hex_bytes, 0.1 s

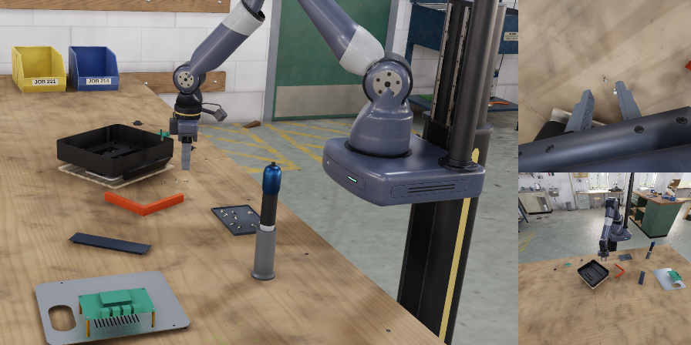R -141 612 1762, 0 100 0, 12 0 -99, 33. Base. Camera 664, 3 33 94, 100 -8 0

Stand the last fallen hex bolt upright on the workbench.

7FF80C80D800800800ABC800800800
